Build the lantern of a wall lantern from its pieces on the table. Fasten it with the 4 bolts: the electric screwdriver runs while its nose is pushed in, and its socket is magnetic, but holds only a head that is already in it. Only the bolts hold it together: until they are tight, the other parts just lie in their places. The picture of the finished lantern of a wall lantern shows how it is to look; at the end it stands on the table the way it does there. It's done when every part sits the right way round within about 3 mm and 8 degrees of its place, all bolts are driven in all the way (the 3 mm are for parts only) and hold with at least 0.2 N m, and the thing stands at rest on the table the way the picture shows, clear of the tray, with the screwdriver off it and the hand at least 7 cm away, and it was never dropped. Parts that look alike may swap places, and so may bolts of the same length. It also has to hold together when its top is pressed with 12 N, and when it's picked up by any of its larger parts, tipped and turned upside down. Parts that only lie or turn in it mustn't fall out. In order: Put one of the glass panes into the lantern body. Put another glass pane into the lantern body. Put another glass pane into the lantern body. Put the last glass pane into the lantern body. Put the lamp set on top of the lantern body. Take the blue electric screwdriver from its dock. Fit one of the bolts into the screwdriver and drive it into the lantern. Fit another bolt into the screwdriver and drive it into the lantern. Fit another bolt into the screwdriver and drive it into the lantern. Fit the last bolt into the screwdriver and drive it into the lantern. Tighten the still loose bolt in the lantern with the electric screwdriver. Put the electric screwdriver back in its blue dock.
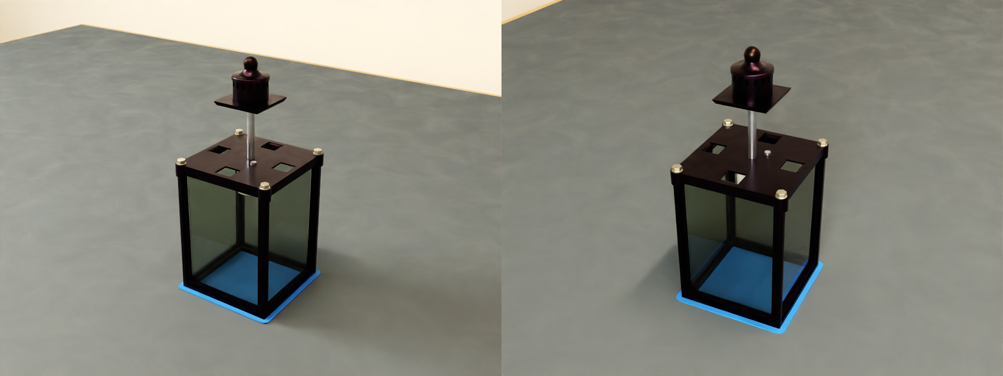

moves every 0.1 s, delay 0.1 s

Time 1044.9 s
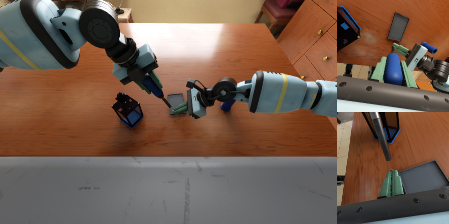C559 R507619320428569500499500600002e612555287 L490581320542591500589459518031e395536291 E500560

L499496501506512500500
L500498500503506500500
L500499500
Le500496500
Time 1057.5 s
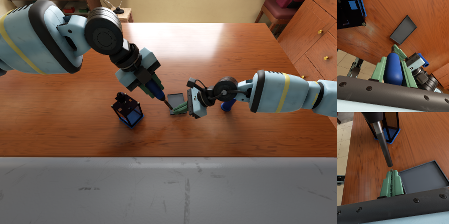C559 R507618320427569499499500600002e612555287 L491584320543590500575465557031e396537291 E500560

R500500500500500500509
R500499500500500500509
R500499500500500500509
R500500500500500500509
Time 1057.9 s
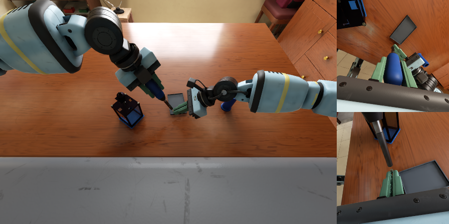C559 R507618320427569499499500600003e612555287 L491584320543590500575465557031e396537291 E500560

R500500500500500500509
hold
R500500500500500500509
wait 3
R500500499500500500490
hold
R500500500
hold
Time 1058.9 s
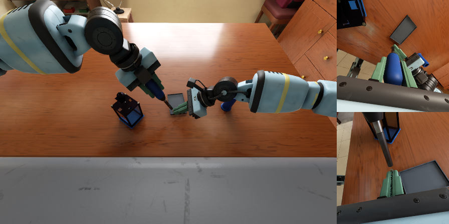C559 R507618320427569499499500600002e612555287 L491584320543590500575465557031e396537291 E500560

hold
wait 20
L499497500502504500500
L498495500504509500500
L497493501507515500500
